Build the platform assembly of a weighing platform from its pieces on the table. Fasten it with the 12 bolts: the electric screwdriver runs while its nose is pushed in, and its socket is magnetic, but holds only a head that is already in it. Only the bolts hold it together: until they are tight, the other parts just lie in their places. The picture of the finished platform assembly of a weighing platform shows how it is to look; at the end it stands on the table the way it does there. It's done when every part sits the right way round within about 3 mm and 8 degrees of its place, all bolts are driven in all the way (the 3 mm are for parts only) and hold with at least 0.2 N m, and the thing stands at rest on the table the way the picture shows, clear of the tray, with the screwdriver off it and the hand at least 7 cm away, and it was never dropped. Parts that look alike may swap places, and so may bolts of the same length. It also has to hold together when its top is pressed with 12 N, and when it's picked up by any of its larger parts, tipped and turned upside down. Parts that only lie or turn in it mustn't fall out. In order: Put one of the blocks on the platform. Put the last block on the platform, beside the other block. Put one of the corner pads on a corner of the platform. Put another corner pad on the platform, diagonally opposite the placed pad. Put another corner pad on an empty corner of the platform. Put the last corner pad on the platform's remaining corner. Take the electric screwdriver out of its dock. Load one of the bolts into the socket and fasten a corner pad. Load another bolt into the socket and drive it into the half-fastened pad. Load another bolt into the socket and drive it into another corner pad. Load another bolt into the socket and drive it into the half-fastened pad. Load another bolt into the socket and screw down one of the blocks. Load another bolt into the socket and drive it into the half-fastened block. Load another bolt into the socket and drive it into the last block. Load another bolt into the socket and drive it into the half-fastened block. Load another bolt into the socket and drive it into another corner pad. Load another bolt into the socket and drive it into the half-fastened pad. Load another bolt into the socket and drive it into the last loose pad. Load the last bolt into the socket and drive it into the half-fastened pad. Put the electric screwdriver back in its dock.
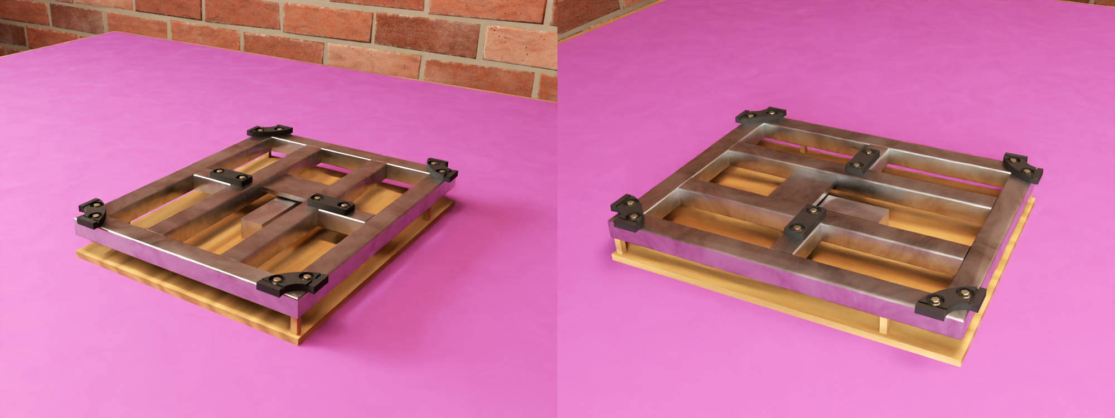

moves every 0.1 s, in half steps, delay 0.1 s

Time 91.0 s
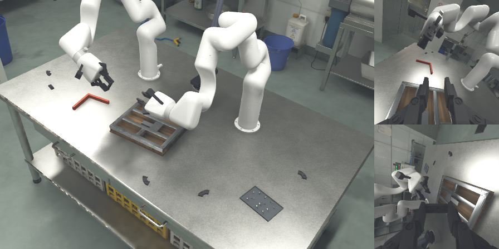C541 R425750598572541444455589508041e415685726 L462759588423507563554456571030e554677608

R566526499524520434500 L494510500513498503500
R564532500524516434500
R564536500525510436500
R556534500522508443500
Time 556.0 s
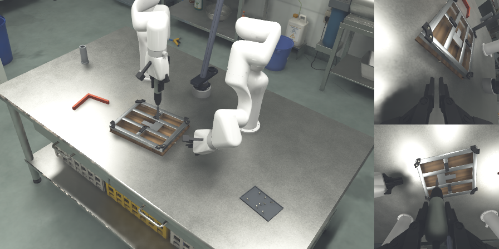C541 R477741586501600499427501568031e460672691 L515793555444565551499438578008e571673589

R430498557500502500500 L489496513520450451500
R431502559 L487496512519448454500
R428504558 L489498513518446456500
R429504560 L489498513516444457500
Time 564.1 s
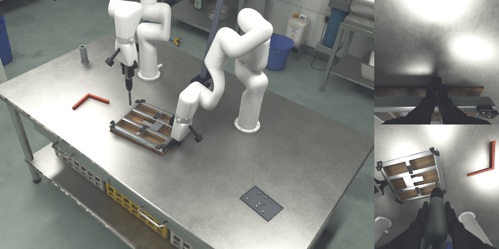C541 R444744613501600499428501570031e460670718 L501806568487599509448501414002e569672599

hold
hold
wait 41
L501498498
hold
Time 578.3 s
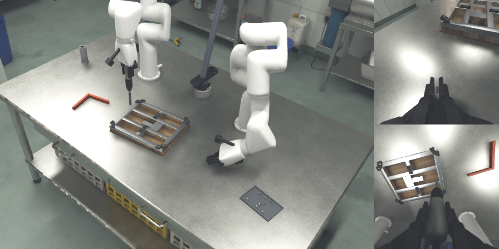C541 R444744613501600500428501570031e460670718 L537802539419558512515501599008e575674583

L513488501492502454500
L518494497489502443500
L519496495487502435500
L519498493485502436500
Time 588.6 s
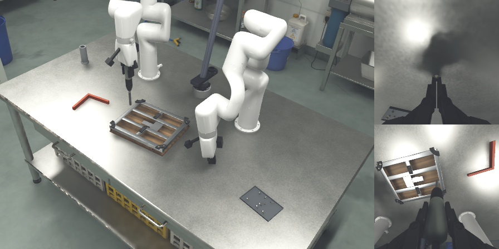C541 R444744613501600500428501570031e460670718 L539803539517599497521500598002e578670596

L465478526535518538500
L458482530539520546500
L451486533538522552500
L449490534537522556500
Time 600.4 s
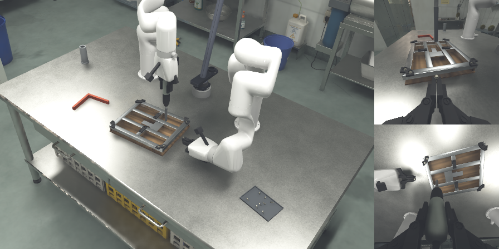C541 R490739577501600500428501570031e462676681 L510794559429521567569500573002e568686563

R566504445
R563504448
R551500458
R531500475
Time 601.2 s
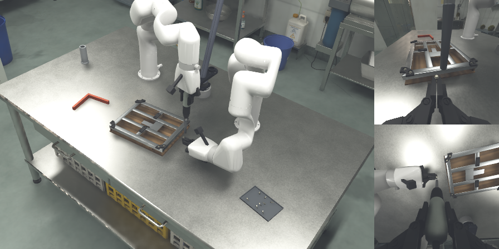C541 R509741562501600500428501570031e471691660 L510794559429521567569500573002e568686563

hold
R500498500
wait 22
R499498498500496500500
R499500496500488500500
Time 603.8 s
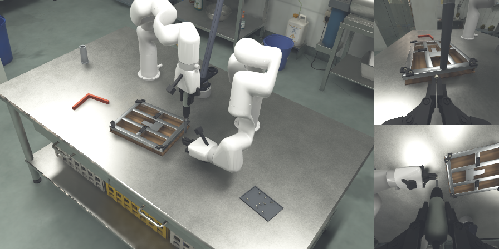C541 R509741562501600499428501569031e471691661 L510794559429521567569500573002e568686563

R497504495500472500500
R492512494500450500500
R492516494500436500500
R495514495500432500500
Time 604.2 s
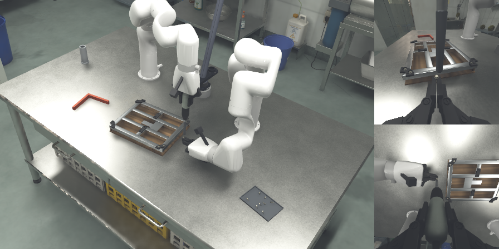C541 R508742561501600500411501546031e470691660 L510794559429521567569500573002e568686563

R497508497500442500500
R498502499500462500500
R500502500502480499500
hold
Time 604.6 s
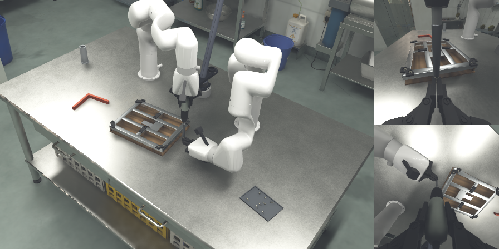C541 R508745560501600500401501511031e469692659 L510794559429521567569500573002e568686563

hold
hold
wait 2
R500498500498498501500
R500500500498496501500
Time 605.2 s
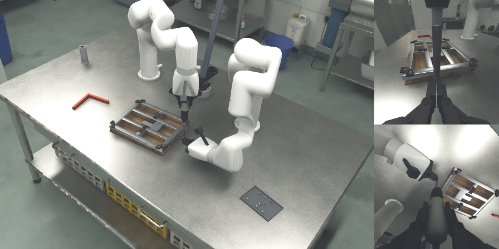C541 R508745560501600501400501509031e469692658 L510794559429521567569500573002e568686563

R502502499500494500500
R499504498502494499500
R499502498500504500500
R502502499500530500500 L500498500
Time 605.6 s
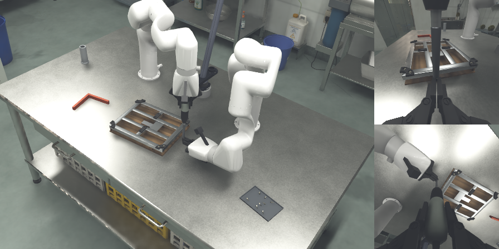C541 R508745560501600501400501506031e469693658 L510794559429522567569500573002e568686563

R502502501500550500500
R502502501500558500500
R501500502500558500500 L500498500501500502500
R498502501500560500500
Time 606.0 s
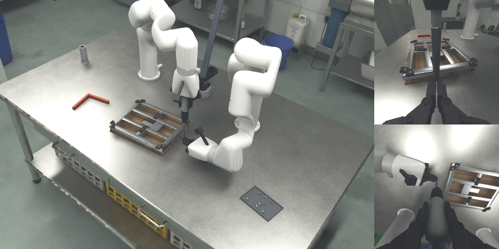C541 R508745560501600500409501542031e469692659 L511794559429522567569500573002e568686563

R498502501500560500500
R498502499500560500500
R499502498500558500500
R500502500500560500500
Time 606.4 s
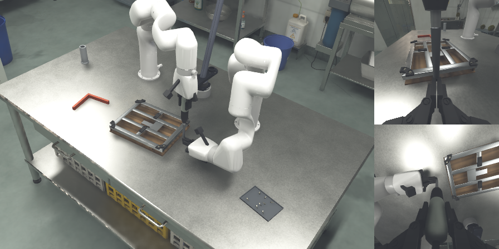C541 R507745560501600499437501578031e471692660 L511794559429521567569500573002e568686563

R500502500500558500500
R502502501498558501500
R502502501500560500500
R500502500500560500500
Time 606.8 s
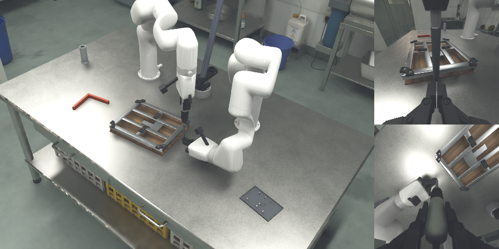C541 R508745560500600498477502597031e472691660 L511794559429521567569500573002e568686563

R500502500500558500500
R500502500500560500500
R500502500500558500500
R500502500500560500500
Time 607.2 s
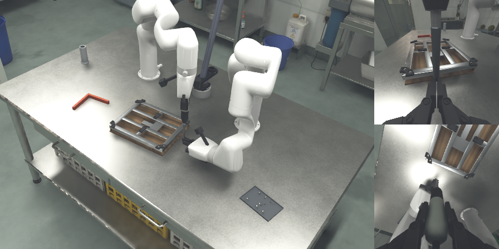C541 R508745561500600498522502597031e473691661 L511794559429521567569500573002e568686563

R502502499500546500500
R502502499500518500500
R500502500499496498500
hold
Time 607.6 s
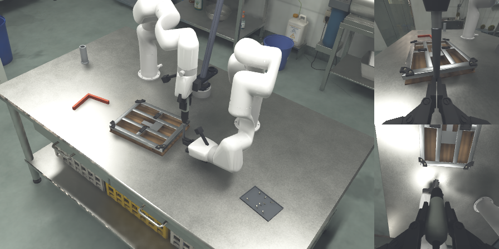C541 R508745561499600499546502589031e474691661 L511794559429521567569500573002e568686563

R499502498500490500500
R502502499500476500500
R500502500500466500500
R500502500499460498500
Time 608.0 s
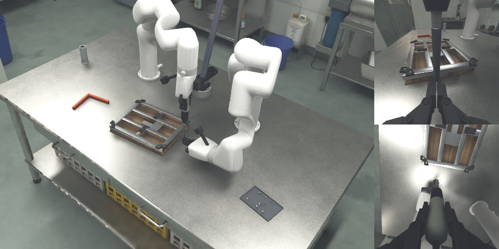C541 R508745561499600499534501594031e474691661 L511794559429521567569500573002e568686563

R500502500499458498500
R500502500500458500500
R500502500500458500500
R500502500500460500500
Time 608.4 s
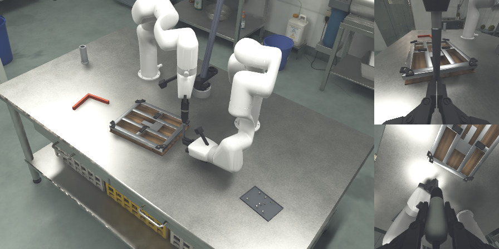C541 R508745561500600499503501600031e473691661 L511794559429521567569500573002e568686563

R499502498500468500500
R500504500500490500500
R500504500499506498500
hold
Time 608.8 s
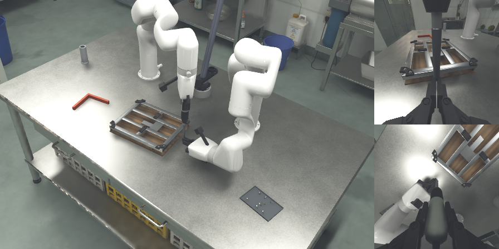C541 R508746561500600499487501599031e473691660 L511794559429521567569500573002e568686563

hold
R500502500
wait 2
R500502500500494500500
R500500500500474500500
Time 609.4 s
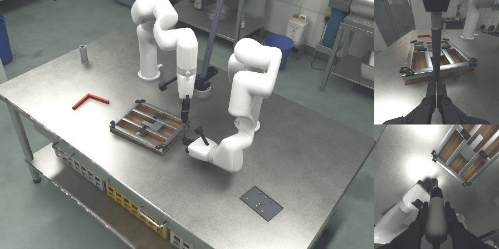C541 R507746561500600499488501599031e472691661 L511794559429521567569500573002e568686563

R499498498500456500500
R499498498500450500500
R500498500500450500500
R500498500500450500500
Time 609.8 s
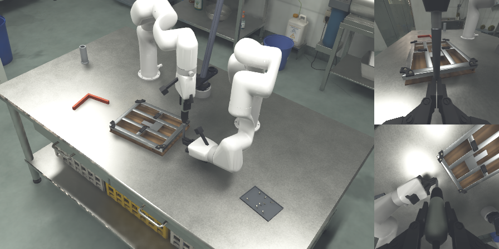C541 R508745560501600499457501590031e472692660 L510794559429521567569500573002e568686563

R498500501500450500500
R498500499500452500500
R500500500500452500500
R500500500500450500500
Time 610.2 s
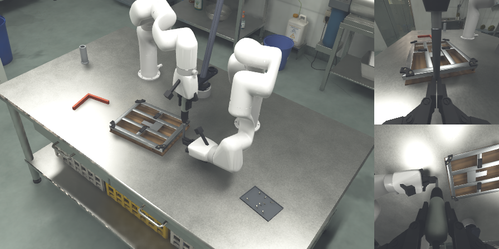C541 R508745560501600500427501568031e471691660 L510794559429521567569500573002e568686563

R500500500500450500500
R500500500500450500500
R500500500500450500500
R499500498500450500500
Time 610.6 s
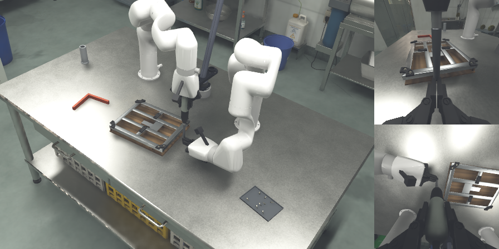C541 R508745560501600500406501535031e470692659 L511794559429521567569500573002e568686563

R498500499500462500500
R500502500500486500500
R500502500499506502500
hold
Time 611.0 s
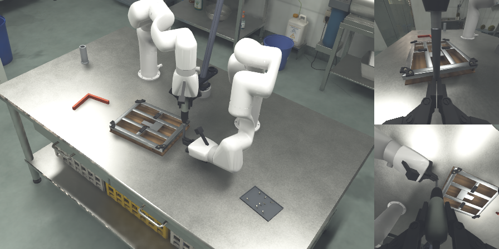C541 R508745560502600501401502516031e469692659 L511794559429521567569500573001e568686563

R500502500500508500500
R498502499500522500500
R500502500501534502500
R502502499499540502500
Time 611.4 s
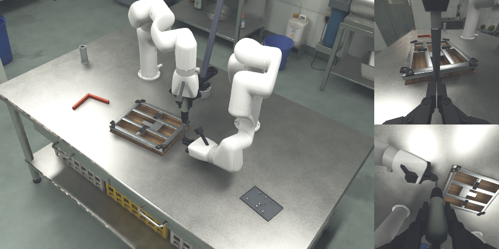C541 R507745560502600500404502529031e469692659 L511794559429521567569500573002e568686563

R500502500499540502500
R498502501500542500500
R498502501500542500500
R501502502501540502500
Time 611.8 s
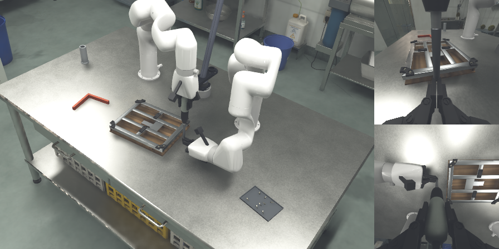C541 R507745560502600500418502557031e470692659 L510794559429521567569500573001e568686563

R502502501499530502500
R500504500500510500500
R499504498500494500500
hold
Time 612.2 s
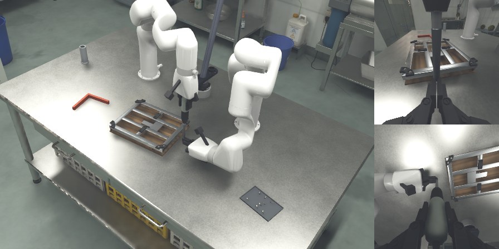C541 R508746560502600499428501569031e471691660 L511794559429521567569500573002e568686563

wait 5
R500502500
R500500500
R500496500
R501488502
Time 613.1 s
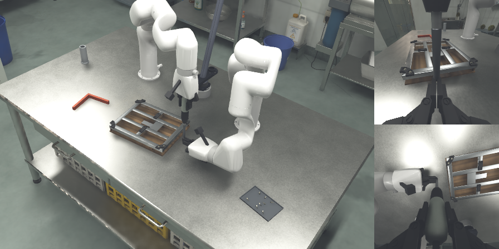C541 R508746560501600499426501568031e471692660 L511794559429521567569500573002e568686563

R503482503500502500500
R506474507500504500500
R508474508
R508482508500502500500 L500502500
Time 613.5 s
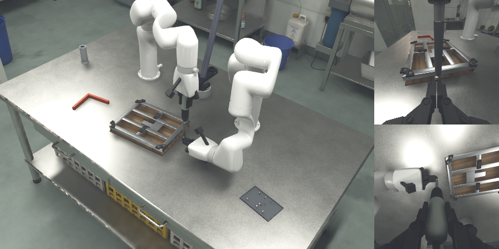C541 R508743561501600500427501569031e471691660 L510794559429521567569500573002e568686563

R505490505
R502496501500502500500
hold
hold
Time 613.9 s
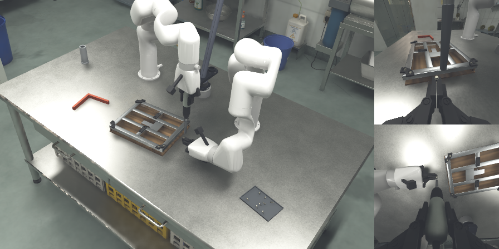C541 R509741562501600500428501570031e472691660 L510794559429521567569500573002e568686563

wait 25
R500498500500498500500
R498500501500488500500
R497504497500476500500
R494508491500454500500
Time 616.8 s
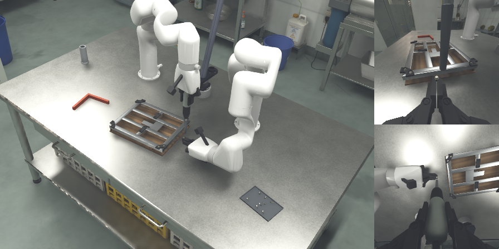C541 R509741562501600500424501565031e471691660 L510794559429521567569500573002e568686563

R493512489500436500500
R494512491499432498500
R497510495499440498500
R499506498500458500500
